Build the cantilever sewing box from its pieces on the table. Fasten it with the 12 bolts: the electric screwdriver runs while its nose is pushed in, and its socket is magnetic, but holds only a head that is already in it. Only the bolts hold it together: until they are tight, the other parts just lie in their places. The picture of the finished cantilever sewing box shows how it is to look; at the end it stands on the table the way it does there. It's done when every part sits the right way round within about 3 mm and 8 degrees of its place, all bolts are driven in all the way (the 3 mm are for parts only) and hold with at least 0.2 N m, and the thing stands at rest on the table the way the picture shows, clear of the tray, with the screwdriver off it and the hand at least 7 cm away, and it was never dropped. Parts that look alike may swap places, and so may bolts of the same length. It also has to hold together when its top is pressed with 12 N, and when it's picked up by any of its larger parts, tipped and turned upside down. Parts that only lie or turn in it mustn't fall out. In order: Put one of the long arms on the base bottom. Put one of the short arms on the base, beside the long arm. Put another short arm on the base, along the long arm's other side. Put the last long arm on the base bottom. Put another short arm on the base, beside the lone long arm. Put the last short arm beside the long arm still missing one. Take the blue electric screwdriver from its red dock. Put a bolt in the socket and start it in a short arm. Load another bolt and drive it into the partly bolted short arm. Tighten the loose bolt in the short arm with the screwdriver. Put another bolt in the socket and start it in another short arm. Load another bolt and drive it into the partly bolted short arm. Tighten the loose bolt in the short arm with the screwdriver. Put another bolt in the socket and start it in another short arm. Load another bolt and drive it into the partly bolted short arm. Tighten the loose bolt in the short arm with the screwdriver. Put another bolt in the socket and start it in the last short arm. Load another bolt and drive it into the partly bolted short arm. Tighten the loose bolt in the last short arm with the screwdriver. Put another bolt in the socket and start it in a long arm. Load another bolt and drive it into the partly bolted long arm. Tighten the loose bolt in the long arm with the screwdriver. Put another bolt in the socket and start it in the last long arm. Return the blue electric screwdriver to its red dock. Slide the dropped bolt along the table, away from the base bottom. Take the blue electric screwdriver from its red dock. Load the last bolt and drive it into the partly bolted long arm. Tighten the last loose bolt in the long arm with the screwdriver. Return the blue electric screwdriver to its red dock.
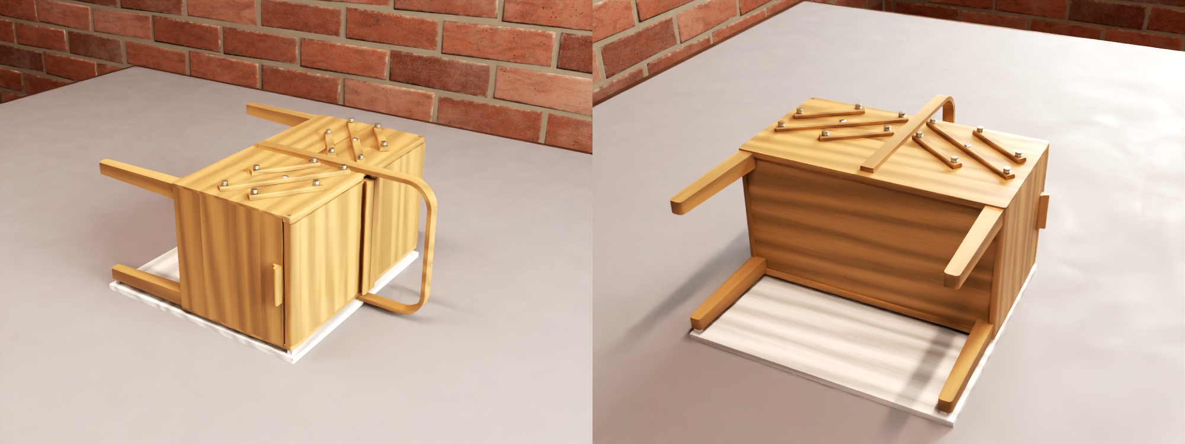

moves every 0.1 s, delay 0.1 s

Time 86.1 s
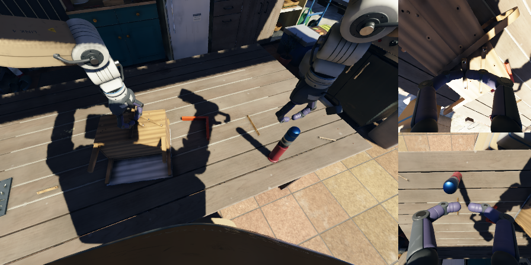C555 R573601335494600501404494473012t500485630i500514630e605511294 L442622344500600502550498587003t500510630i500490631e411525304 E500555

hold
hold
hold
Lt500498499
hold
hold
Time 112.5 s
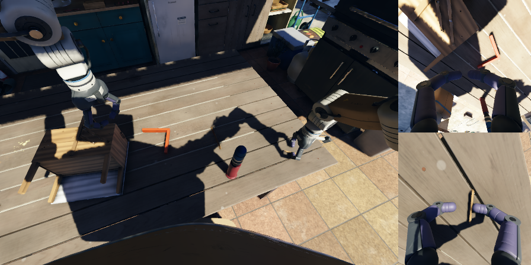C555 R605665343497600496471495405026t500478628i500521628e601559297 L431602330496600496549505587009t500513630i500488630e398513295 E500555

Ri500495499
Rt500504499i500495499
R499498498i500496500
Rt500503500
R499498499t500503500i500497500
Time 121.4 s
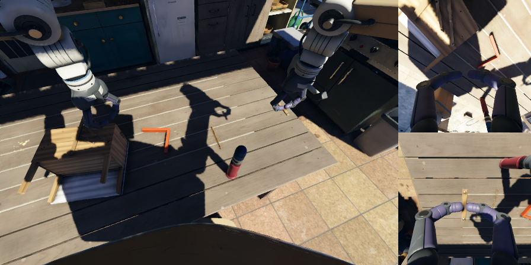C555 R574605350494600500404495473003t500490630i500509630e595518301 L431602330496600496549505587009t500513630i500488630e398513295 E500555

hold
R500499498500500500500
hold
R500499498 B499504508
B497511523
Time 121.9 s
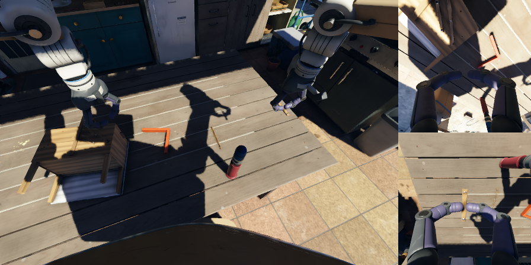C555 R574605350494600501404495473003t500490630i500509630e595518301 L431602330496600496549505587009t500513630i500488630e398513295 E500555

B495520541
B493526554
B492529562
B492528560
B494525551
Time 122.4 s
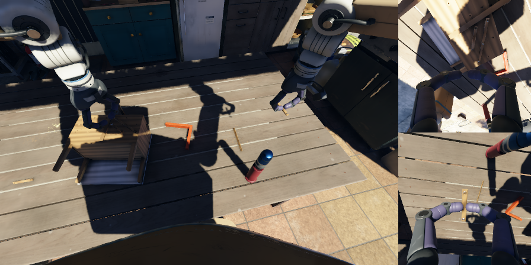C555 R574604350495600501404495473003t500490630i500509630e593518302 L431602329496600496549505587009t500513630i500488630e396513292 E500555

B496517535
B498508518
B499508516
B500514527
B500523544
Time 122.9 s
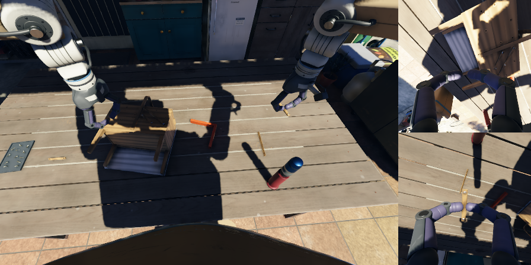C555 R574605350494600501404494473003t500490630i500509630e592518302 L431601330496600496549505587009t500513630i500488630e395513294 E500555

B500529556
B500531561
B500529558
B500523546
B500516531
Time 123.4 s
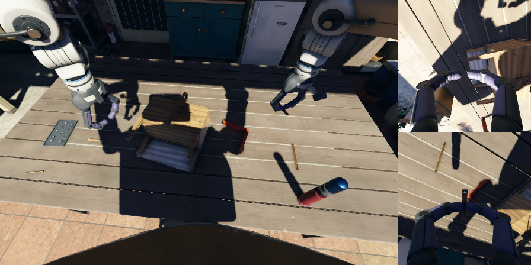C555 R574604350495600501404495473003t500490630i500509630e597518301 L431602329497600496549505587009t500513630i500488630e399513295 E500555

B501508516
B502508517
B504515532
B506523549
B508527559
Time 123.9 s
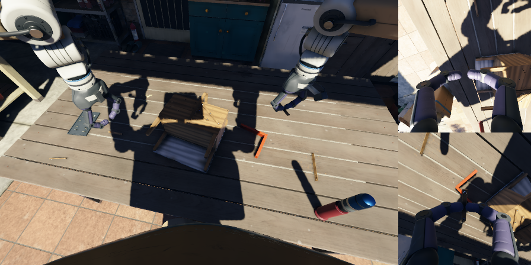C555 R573605350494600501404494473003t500490630i500509630e593518301 L430601330495600496549505587009t500513630i500488630e396513295 E500555

B508528561
B507527558
B506522547
B504514530
hold
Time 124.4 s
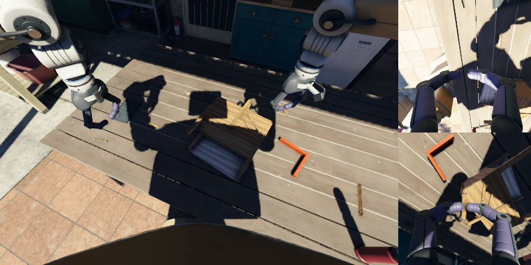C555 R574604350495600501404495473003t500490630i500509630e596518301 L431602329496600496549505587009t500513630i500488630e398513294 E500555

hold
hold
hold
hold
hold
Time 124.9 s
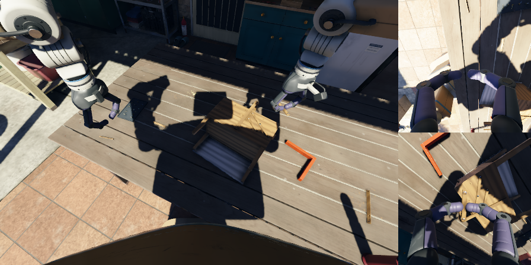C555 R574605350494600501404495473003t500490630i500509630e595518301 L431602330496600496549505587009t500513630i500488630e398513295 E500555

hold
hold
hold
hold
hold
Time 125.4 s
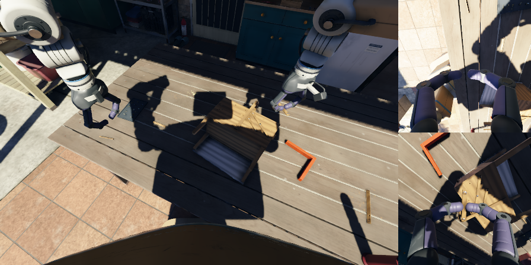C555 R574605350494600501404495473003t500490630i500509630e595518301 L431602330496600496549505587009t500513630i500488630e398513295 E500555

R500504498500500502500
R500511498499500504500
R500521498499500504500
R500529498499500504500
R501532497
R501532497500500502500
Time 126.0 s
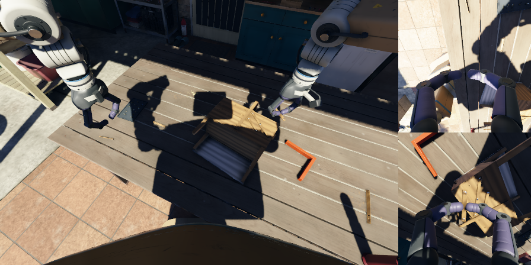C555 R573613350489599499404489473003t500490630i500509630e596524302 L431602330496600496549505587009t500513630i500488630e398513295 E500555

R500525498
R500517498
R499507499
R499502498
hold
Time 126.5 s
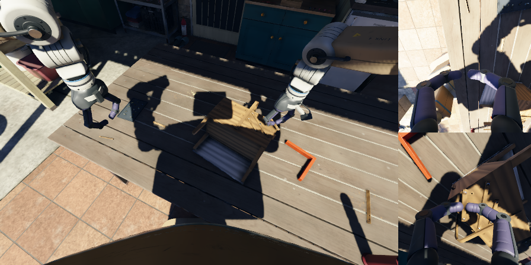C555 R573625350487599499405488473003t500490630i500509630e596532303 L431602330496600496549505587009t500513630i500488630e398513295 E500555

hold
hold
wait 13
R499499499
R497500499
R496500499
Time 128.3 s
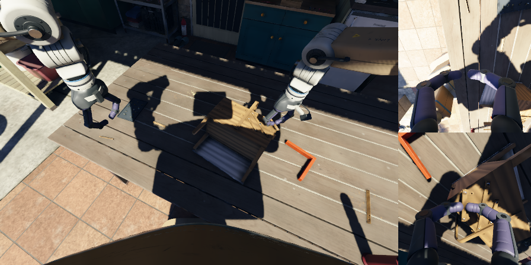C555 R573625350487599499405488473003t500490630i500509630e596532303 L431602330496600496549505587009t500513630i500488630e398513295 E500555

R496500500
R496500500
R495500499
R495500499
R496501499500501500500
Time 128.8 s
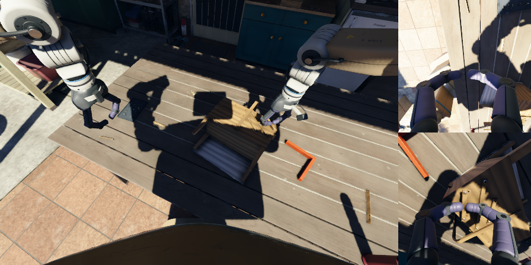C555 R571626350487599499405488473003t500490630i500509630e594532303 L431602330496600496549505587009t500513630i500488630e398513295 E500555

R497501499
R498501498
R499502498
R500502498
R500501498
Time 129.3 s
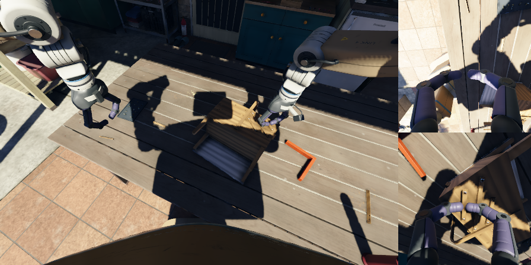C555 R570628351487599499404487474003t500490630i500509630e593533304 L431602330496600496549505587009t500513630i500488630e398513295 E500555

R500501498
hold
hold
hold
hold
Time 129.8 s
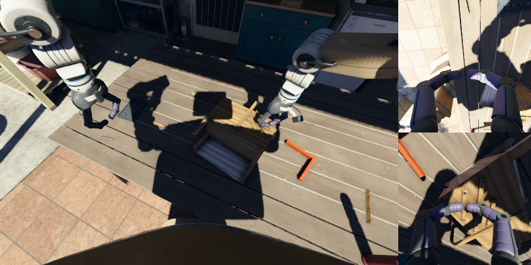C555 R570629351487599499404488474003t500490629i500509630e593534304 L431602330496600496549505587009t500513630i500488630e398513295 E500555

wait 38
R500499498
R499499497
hold
hold
hold
hold
hold
hold
hold
hold
hold
hold
hold
hold
hold
hold
hold
hold
hold
hold
hold
Ri500496498
Rt500501499i500498499
Rt500499500i500501500
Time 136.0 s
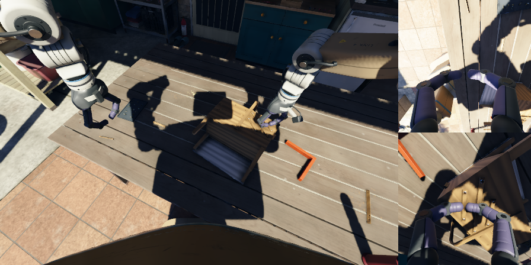C555 R569629350487599499404488474003t500490629i500509630e593534304 L431602330496600496549505587009t500513630i500488630e398513295 E500555

Rt500497500i500503500
hold
hold
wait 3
R501497498
R501495498
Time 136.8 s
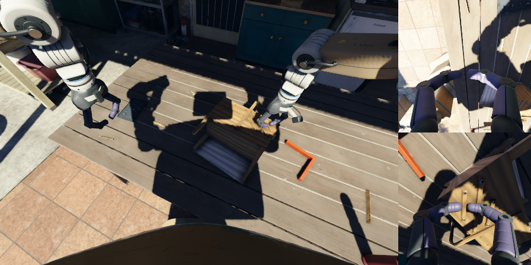C555 R569629350487599499404488474009t500487629i500512630e593534304 L431602330496600496549505587009t500513630i500488630e398513295 E500555

R501492499
R500489498
R500484498
R500480498t500500501
R501480499
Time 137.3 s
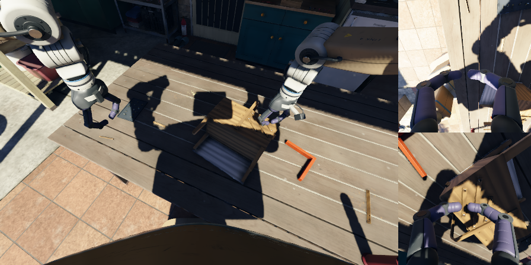C555 R569624350487599499404488474009t500487629i500512630e594531304 L431602330496600496549505587009t500513630i500488630e398513295 E500555

R500486498
R500492498
R500496498
hold
hold
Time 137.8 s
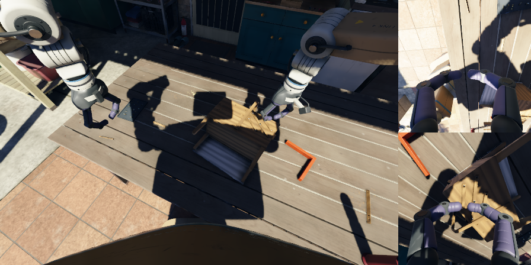C555 R570618351487599499404488474009t500487630i500512630e595528303 L431602330496600496549505587009t500513630i500488630e398513295 E500555

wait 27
R500495498
R500488498
R504479496500501499500t500498500i500502501
R512472493500504499500
R523473489500507499500t500495500i500506501e516482491
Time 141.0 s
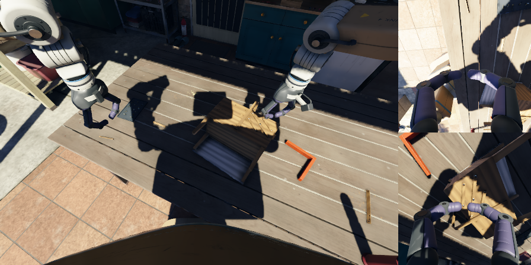C555 R570614350488599499404488474009t500486630i500513630e595525302 L431602330496600496549505587009t500513630i500488630e398513295 E500555

R534482485500510498500i500505500
R541490482499513498500t500493500i500507500
R543494481499514498500e528495483
R543495481500514498500t500492501i500507500
R542496481500514497500e524495482
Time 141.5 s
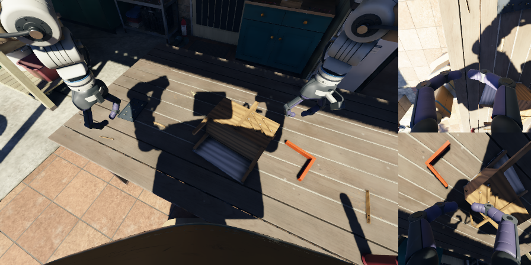C555 R590606342491600502401491495026t500478630i500521631e613519292 L431602330496600496549505587009t500513630i500488630e398513295 E500555

R540497482500513497500t500494500i500507500
R537497483500512498500t500496499
R530497486500510498500t500497499i500505500
R522497490500507498500
R512498493500504499500t500499500
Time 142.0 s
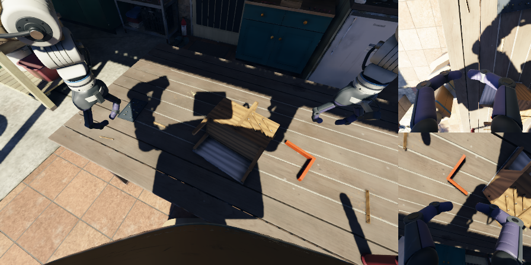C555 R608605335495600503401494515041t500471630i500528631e622519284 L431602330496600496549505587009t500513630i500488630e398513295 E500555

R504499496
hold
hold
hold
B500500499
B499496490
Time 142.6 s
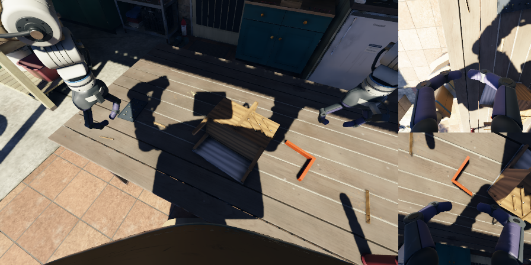C555 R611605333496600503402495519044t500470630i500530631e624519282 L431602330496600496549505587009t500513630i500488630e398513295 E500555

B497490474
B494484457
B493479444
B491476434
R501499499 B491475431
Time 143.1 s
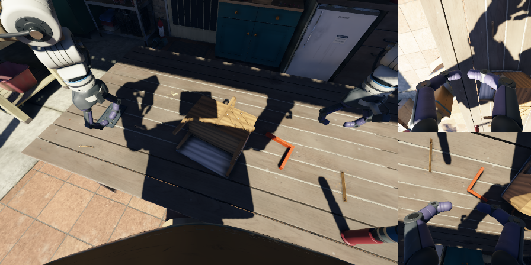C555 R612605333496600503402495519044t500470630i500530631e624519282 L431602330496600496549505587009t500513630i500488630e398513295 E500555

B491476435
B492478442
B494483456
B497489471
hold
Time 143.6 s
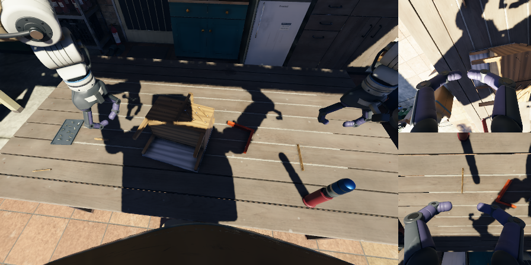C555 R611605334495600504402495518044t500470630i500530631e622519283 L430602330496600496549505587009t500513630i500488630e397513296 E500555

hold
hold
hold
hold
hold
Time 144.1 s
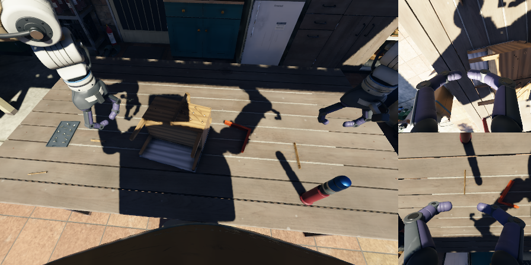C555 R611605333496600503402495518044t500470630i500530631e624519282 L431602330496600496549505587009t500513630i500488630e398513295 E500555

hold
hold
hold
hold
hold
R500505499
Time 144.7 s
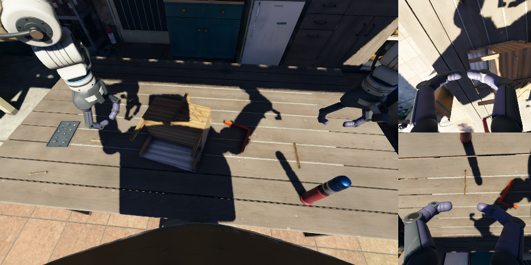C555 R611605333496600503402495518044t500470630i500530631e624519283 L431602330496600496549505587009t500513630i500488630e398513295 E500555

R500513499
R499525500
R498536500
R499544500
R500546500
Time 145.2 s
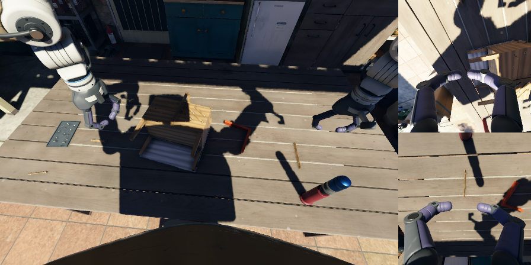C555 R611616334496600503402495518044t500470630i500530631e623524285 L431602330496600496549505587009t500513630i500488630e398513295 E500555

R500547500
R499549499
R499546499
R499544499e486527510
R500535498
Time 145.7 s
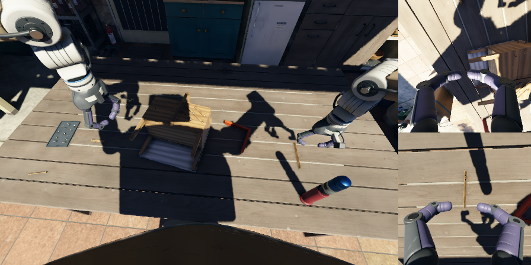C555 R611644334496600503402495519044t500470630i500530631e618542290 L431602330496600496549505587009t500513630i500488630e398513295 E500555

R499525498
R499513498
hold
hold
hold
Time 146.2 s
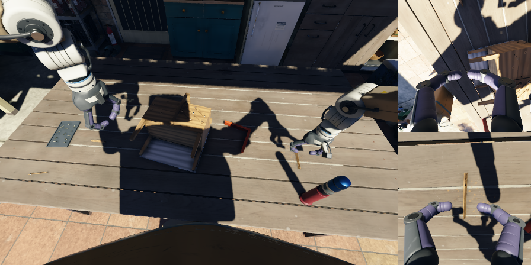C555 R611654334496600503402495518044t500470630i500530631e616547291 L431603330496600496549505587009t500513630i500488630e398514295 E500555

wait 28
R499499499t500499500
R497504499
R495509499i500501500
R494513499
R494515500
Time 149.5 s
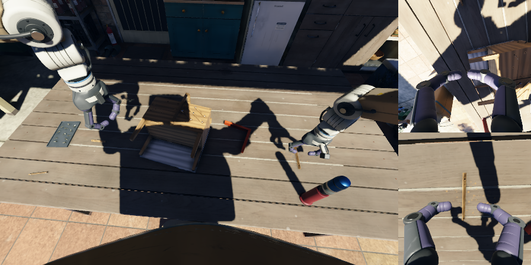C555 R610656334496600503402495519044t500469630i500530631e615549292 L431603330496600496549505587009t500513630i500488630e398514295 E500555

R495515499500499500500
R497514499
R499511498
R499509498
R499504499
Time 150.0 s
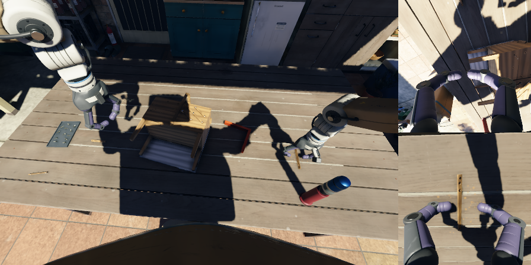C555 R609665334495600503402495518045t500469630i500531631e610555293 L431603330496600496549505587009t500513630i500488630e398514295 E500555

R499501499
hold
Rt500502500i500499500
Rt500504499i500496499
Rt500506499i500493498
Rt500506498i500491497
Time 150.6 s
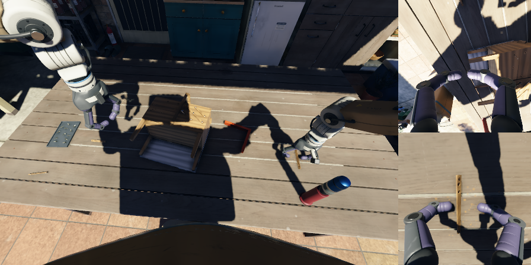C555 R608666334495600503402495518041t500471630i500529630e610556293 L431603330496600496549505587009t500513630i500488630e398514295 E500555

Rt500504499i500494498
R499499498t500504499i500495499
R498499498i500498500
R497498498t500504500i500496500
R497498499i500498500
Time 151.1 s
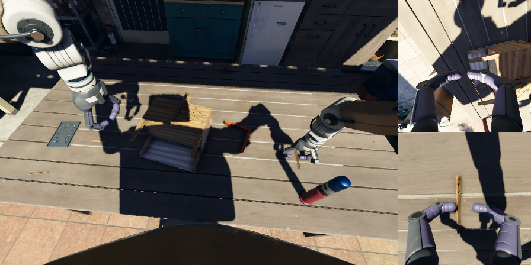C555 R608666334496600503402495518026t500478628i500521628e609556293 L431603330496600496549505587009t500513630i500488630e398514295 E500555

R497498499t500504500i500496500
Rt500504499i500495499
Rt500504499i500495499
R499499499t500502500i500497500
R500499498t500503500i500497500
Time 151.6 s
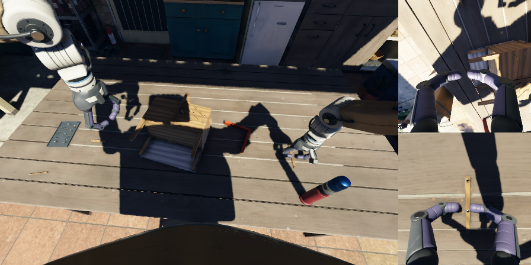C555 R607666334496600503402495518015t500483628i500515628e609556293 L431603330496600496549505587009t500513630i500488630e398514295 E500555

R502498498t500498502i500503503
Ri500505504
hold
Ri500505504
Ri500505504
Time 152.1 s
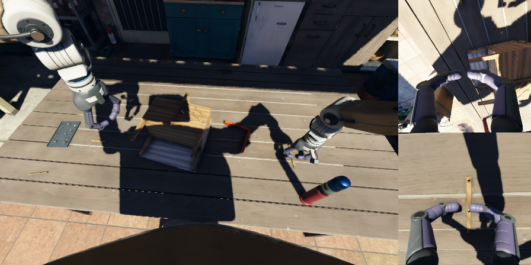C555 R608666334496600503402495518016t500482630i500515629e610556293 L431603330496600496549505587009t500513630i500488630e398514296 E500555

Ri500506504
R499500499i500506504
hold
Ri500507504
Ri500507505
hold
Ri500507505
hold
Ri500508505
hold
hold
hold
Ri500508506
Ri500509506
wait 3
Ri500509506
hold
R494502498500496500500
R491502498500494500500t500501500i500503503
R493502498500495500500t500503499i500497499
